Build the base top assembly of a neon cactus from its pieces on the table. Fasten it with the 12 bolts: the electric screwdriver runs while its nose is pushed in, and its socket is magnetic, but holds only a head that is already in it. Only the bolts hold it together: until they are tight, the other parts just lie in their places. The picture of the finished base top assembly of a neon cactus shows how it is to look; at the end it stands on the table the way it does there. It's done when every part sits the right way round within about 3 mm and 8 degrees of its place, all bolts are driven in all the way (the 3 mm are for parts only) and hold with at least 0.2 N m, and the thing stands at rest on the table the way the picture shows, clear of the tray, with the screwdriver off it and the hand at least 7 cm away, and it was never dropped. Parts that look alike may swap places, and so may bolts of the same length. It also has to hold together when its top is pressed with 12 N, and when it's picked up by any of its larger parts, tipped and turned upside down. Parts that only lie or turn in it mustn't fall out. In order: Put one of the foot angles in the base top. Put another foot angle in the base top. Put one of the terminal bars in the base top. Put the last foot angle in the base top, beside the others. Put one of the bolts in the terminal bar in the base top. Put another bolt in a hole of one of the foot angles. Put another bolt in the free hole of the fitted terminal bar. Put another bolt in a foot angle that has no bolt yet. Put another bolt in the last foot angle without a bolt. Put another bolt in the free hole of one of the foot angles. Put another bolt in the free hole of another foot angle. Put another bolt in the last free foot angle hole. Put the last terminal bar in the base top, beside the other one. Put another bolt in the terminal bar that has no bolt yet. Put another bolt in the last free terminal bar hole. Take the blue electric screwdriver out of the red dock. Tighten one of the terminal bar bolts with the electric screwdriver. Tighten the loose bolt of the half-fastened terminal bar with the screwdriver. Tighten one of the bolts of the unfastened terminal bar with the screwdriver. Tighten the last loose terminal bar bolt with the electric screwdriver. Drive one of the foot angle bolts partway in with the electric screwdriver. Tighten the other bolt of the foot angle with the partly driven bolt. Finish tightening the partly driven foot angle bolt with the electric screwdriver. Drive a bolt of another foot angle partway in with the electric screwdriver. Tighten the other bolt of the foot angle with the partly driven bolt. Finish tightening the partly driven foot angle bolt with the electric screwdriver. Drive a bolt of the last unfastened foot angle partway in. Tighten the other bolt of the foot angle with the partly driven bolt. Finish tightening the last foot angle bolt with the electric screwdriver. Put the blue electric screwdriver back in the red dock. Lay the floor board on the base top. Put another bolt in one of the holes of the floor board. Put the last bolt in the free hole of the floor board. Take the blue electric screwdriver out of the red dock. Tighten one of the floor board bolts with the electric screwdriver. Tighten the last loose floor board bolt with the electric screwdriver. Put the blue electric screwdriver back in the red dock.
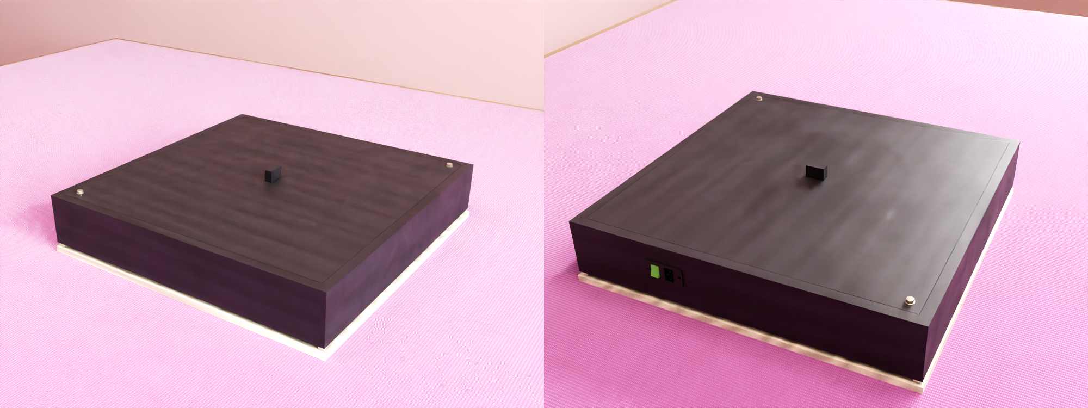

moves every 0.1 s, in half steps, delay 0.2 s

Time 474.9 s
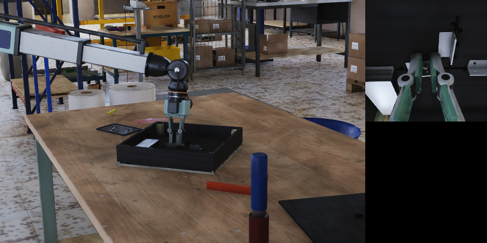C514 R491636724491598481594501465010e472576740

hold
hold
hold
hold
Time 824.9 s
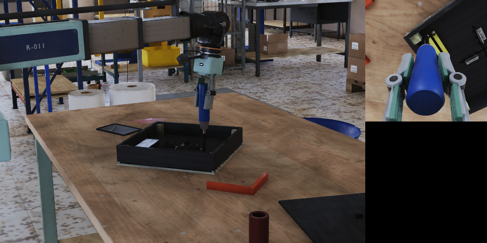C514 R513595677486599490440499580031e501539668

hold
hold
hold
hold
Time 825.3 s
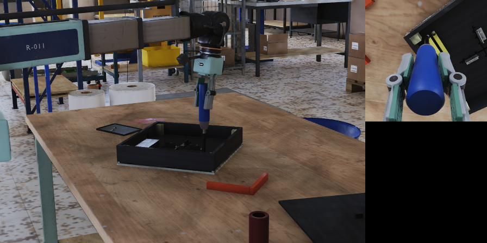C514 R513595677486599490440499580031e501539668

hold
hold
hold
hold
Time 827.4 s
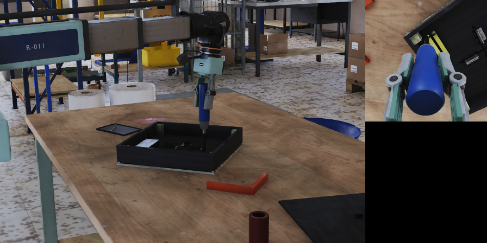C514 R513595677486599490440499580031e501539668

hold
hold
hold
hold
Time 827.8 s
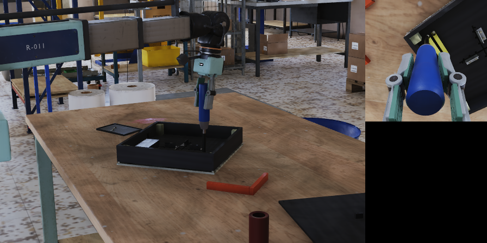C514 R513595677486599490440499580031e501539668

hold
hold
hold
R500496500
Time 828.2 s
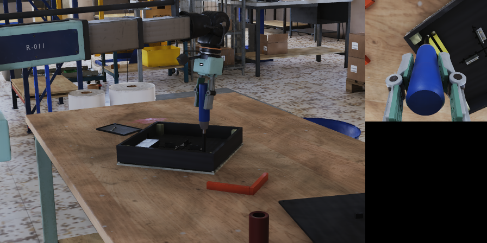C514 R513595677486599490440499580031e501539668

R500492500
R499486502
R495478504
R492474509501500498500
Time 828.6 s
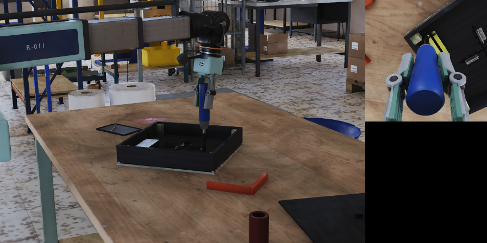C514 R513594677486599490440499580031e501539668

R485478514499500497500
R484486516
R485494514499502497500
R490500510
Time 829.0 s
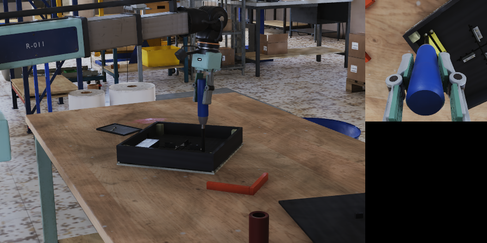C514 R512591678487599490439500580031e500536669

R494504506
hold
hold
hold
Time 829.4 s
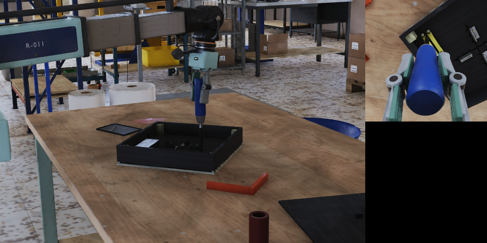C514 R510591680488599490440501580031e497536671

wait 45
R502500504
R505500507
R509502512
R512502516
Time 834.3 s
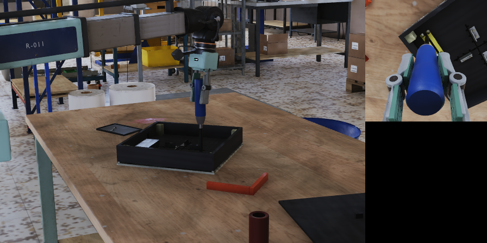C514 R510591680488599490440501580031e497536671

R514504520
R515506522
R513506521
R512504519
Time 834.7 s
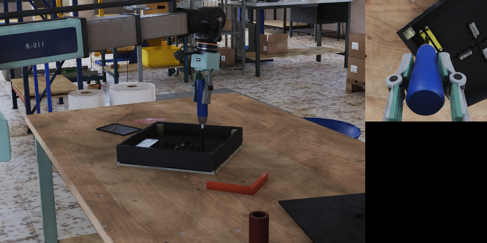C514 R512592682488599490440501580031e499537673

R506504513
hold
R501502503
hold
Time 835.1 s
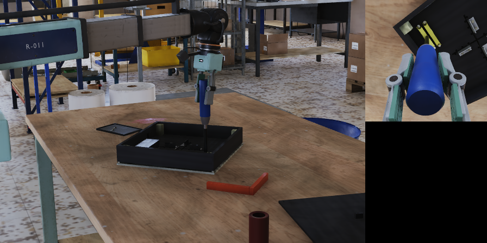C514 R514593685488599490440501580031e501538676

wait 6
R500500500
R500502500
hold
R503502499
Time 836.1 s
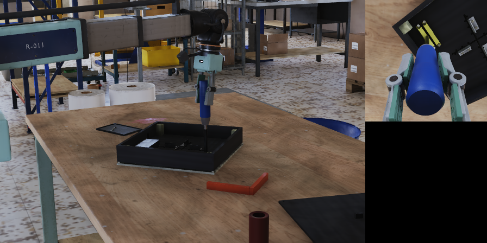C514 R514594686488599490440501580031e501538676

hold
hold
R504502500
R505502498
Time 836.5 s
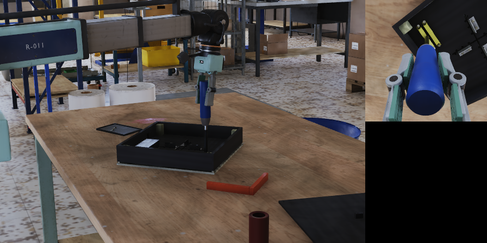C514 R514594685488599490440500580031e501539676

R507502499
hold
R505502498
R504500500
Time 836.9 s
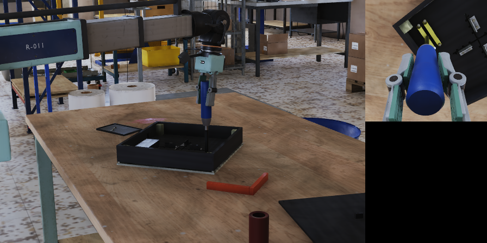C514 R515595685488599490440500580031e502539676

R505500498
hold
R504502500
hold
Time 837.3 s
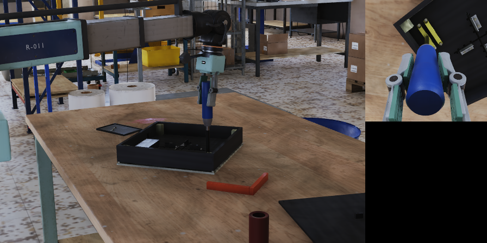C514 R516595685488599490440501580031e503539676

hold
hold
hold
hold
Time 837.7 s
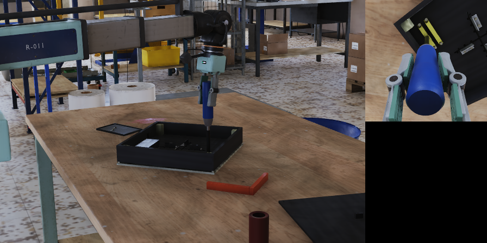C514 R516595685488599490440501580031e503539676

hold
hold
hold
hold
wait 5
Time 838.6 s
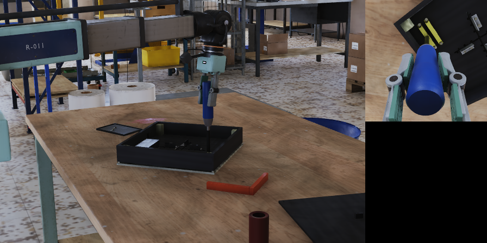C514 R516595685488599490440501580031e503539676

hold
hold
hold
hold
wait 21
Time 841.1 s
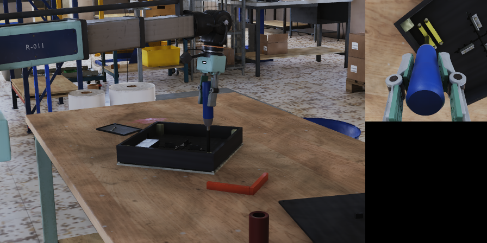C514 R516595685488599490440501580031e503539676

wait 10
R500500500
R500498500
R500496500
R500492500
R500488500
R500484500
R498480495
R494478485
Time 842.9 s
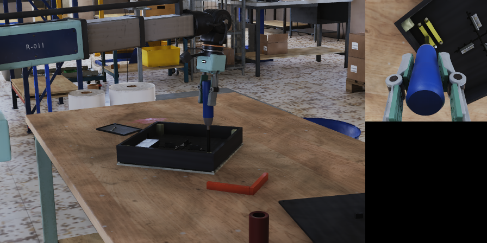C514 R516594685488599490440501580031e503538676

R492480477
R489486471
R489494471
R490500476
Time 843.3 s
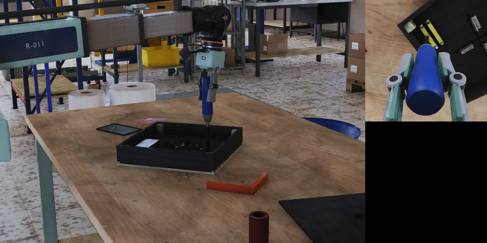C514 R515591683488599490440501580031e503536675

R493504484
R498506492
hold
R499502497
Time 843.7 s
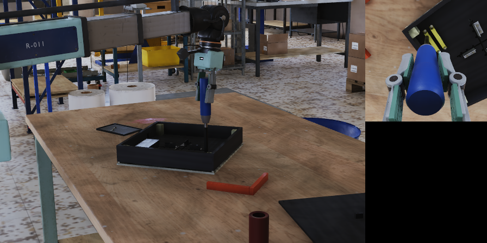C514 R514591680488599490440501580031e501536671

hold
hold
hold
hold
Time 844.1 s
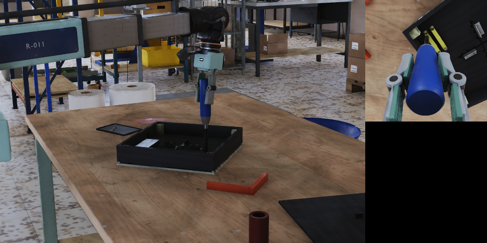C514 R514592679488599490440501580031e501536671

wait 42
R498502496
R495504493
R493506489
R493506489
R491506488
R493506492
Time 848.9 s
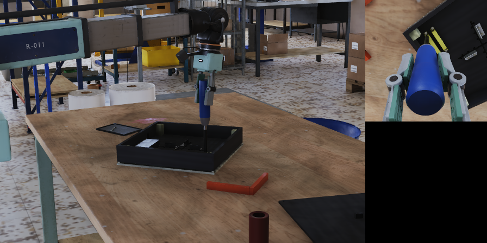C514 R513592679488599490440501580031e500537670

hold
R499502497
R500502500
hold
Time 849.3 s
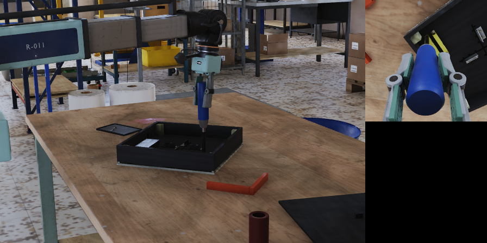C514 R512594677488599490440501580031e499538669

hold
hold
hold
hold
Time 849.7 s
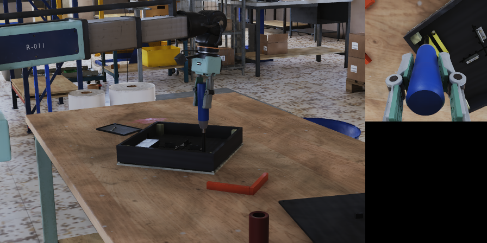C514 R512594677488599490440501580031e499538669

hold
hold
hold
R498498499
R499498497
hold
R499498497
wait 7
R500500500
R500504500
R500508500
R500510500
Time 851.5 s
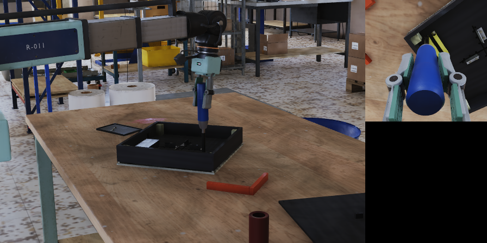C514 R512594677488599490440501580031e499539668

R500512500
hold
R502508501
hold
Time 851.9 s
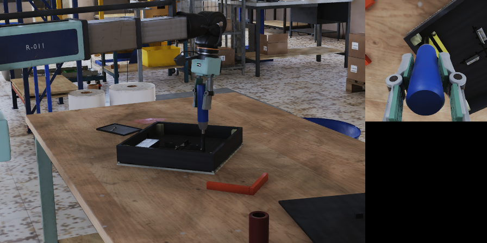C514 R512595677488599490440501580031e499539668

hold
hold
R500508500
hold
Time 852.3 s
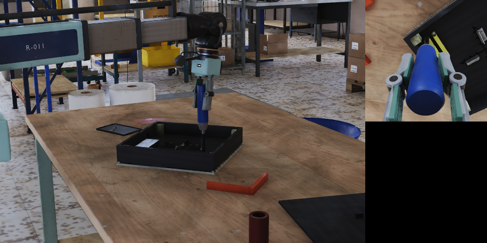C514 R512595677488599490440501580031e499540668

hold
hold
R502508501
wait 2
R500510500
R500508500
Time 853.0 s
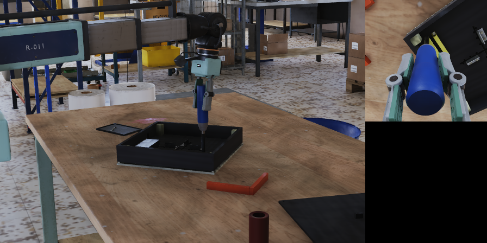C514 R512596677488599490440501580031e499540668

hold
hold
R502508501
R502510501
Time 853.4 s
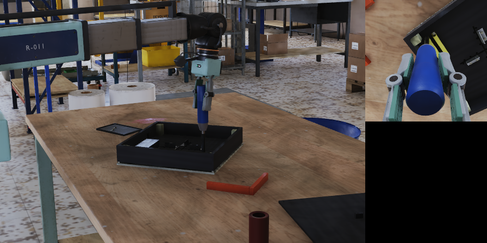C514 R512596677488599490440501580031e499540668

hold
R500508500
hold
hold
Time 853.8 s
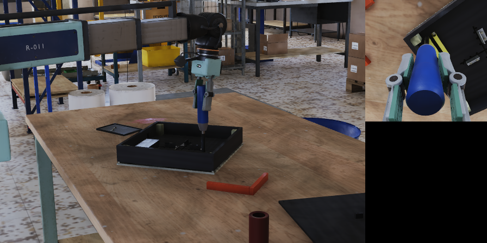C514 R512596677488599490440501580031e499540668

hold
R502510501
R502508501
hold
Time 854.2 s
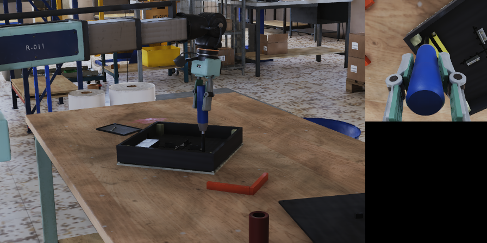C514 R512596677488599490440501580031e499540668

hold
hold
R500510500
hold
R500508500
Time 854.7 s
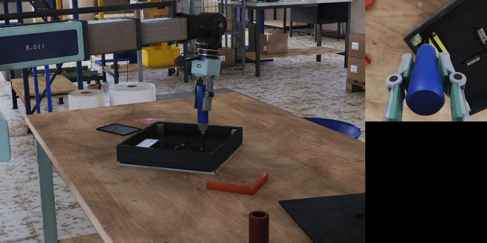C514 R512596677488599490440501580031e499540668

hold
hold
hold
R502510501
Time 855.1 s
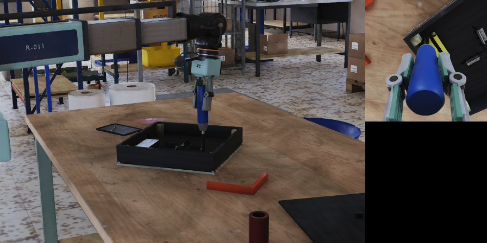C514 R512596677488599490440501580031e499540668

hold
R502508501
hold
hold
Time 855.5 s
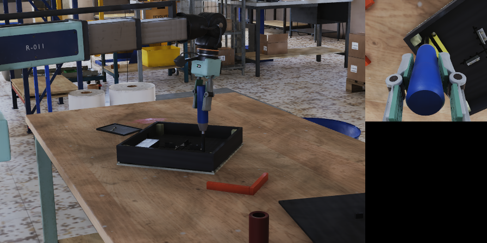C514 R512596677488599490440501580031e499540668

hold
R500510500
hold
hold
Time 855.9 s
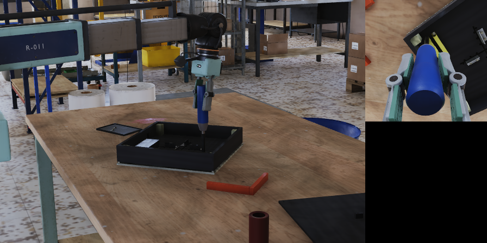C514 R512596677488599490440501580031e499540668

R502508501
hold
hold
hold
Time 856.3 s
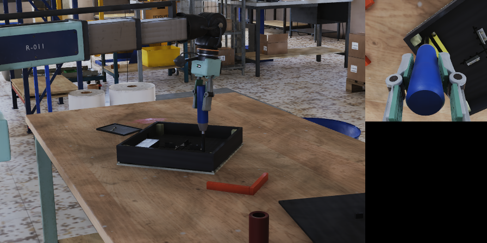C514 R512596677488599490440501580031e499540668

hold
hold
hold
hold
hold
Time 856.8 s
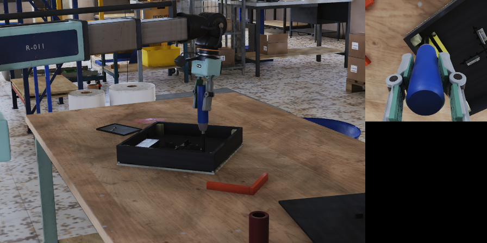C514 R512596677488599490440501580031e499540668

hold
R500504500
R500498500
R500494500
R500492500
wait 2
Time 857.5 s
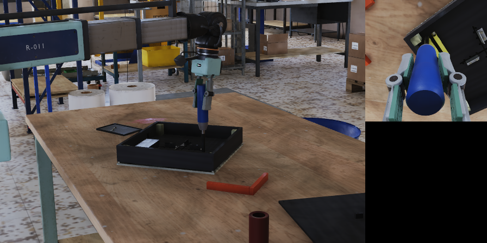C514 R512595677488599490440501580031e499539668

hold
hold
hold
hold
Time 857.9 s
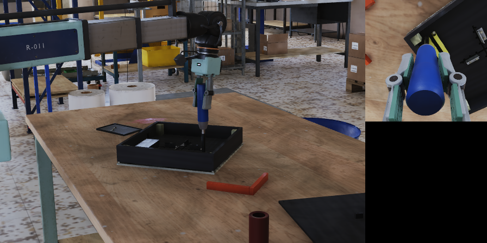C514 R512595677488599490440501580031e499539668

hold
hold
hold
hold
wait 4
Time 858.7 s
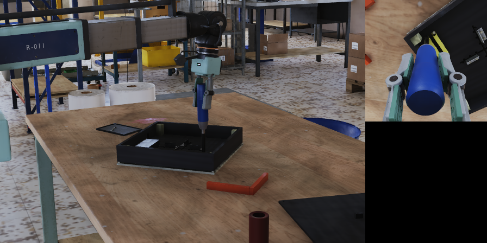C514 R512595677488599490440501580031e499539668

hold
hold
hold
hold
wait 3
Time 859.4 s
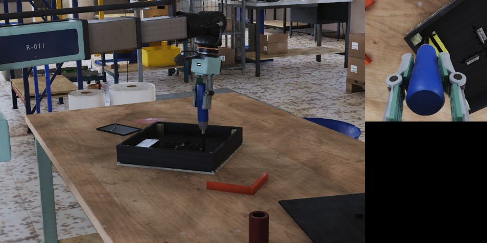C514 R512595677488599490440501580031e499539668

hold
hold
hold
hold
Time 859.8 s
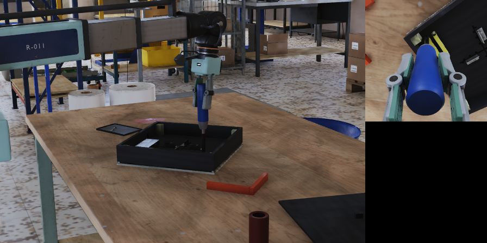C514 R512595677488599490440501580031e499539668

hold
hold
hold
hold
